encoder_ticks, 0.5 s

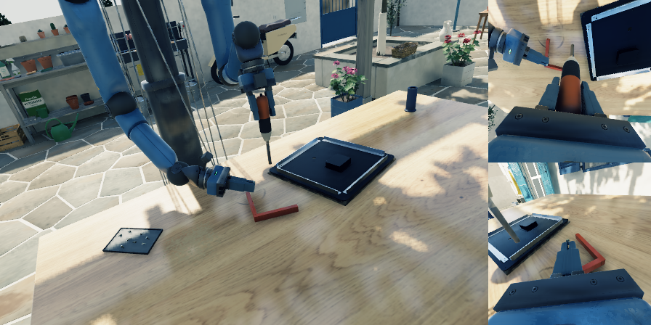R joints -17 -2 63 109 -34 58, 493 34 837, 62 75 -24, 77 -64 1, 2. L joints -12 -2 128 0 -109 -1, 444 141 1019, 29 -6 -96, 23 97 1, 39. Torso joints 776. Base. Camera 1183 -272 1342, -80 35 -49, 47 87 -16
1859,2028,2763,3288,1655,2707,2,1915,2030,3500,2049,809,2032,39,776,0,0,2048

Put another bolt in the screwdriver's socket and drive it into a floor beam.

1859,2028,2763,3289,1655,2706,4,1814,2182,3377,2050,782,2032,29,776,0,0,2048
